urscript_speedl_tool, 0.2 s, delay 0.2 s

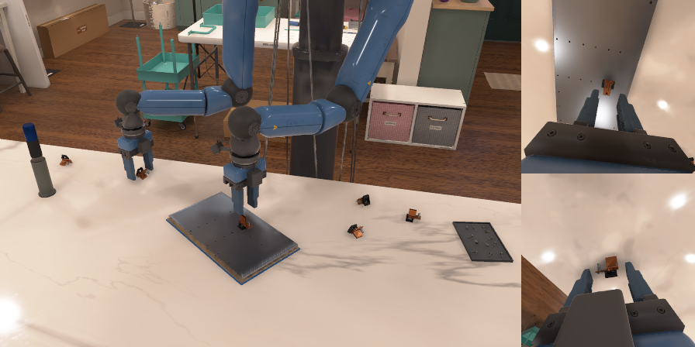R -370 733 1225, 0 100 0, -57 0 -82, 62. L -38 663 943, -1 100 0, 75 0 66, 34. Camera 747, 0 52 85, 100 0 0

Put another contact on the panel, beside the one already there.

speedl(in_tool([0.000, 0.001, 0.002, 0.00, 0.00, 0.00]), a=5) # right
rq_move(196) # right
speedl(in_tool([0.000, 0.000, 0.000, 0.00, 0.00, 0.00]), a=5) # left
rq_move(163) # left
